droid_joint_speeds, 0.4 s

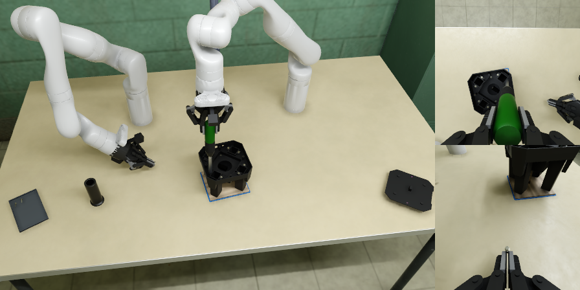R joints -40 45 -11 125 135 -45 -18, 359 -294 59, 0 71 -71, 100 0 0, 2. L joints 65 45 58 48 -38 100 -25, 478 -76 329, 1 -2 -100, 0 -100 2, 31. Camera 1292 -143 1121, -68 7 -73, 12 99 -1

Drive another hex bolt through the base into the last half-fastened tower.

[0.00, 0.00, 0.00, 0.00, 0.00, 0.00, 0.00, 1.00, 0.00, 0.00, 0.00, -0.02, 0.00, 0.01, -0.01, 0.76]
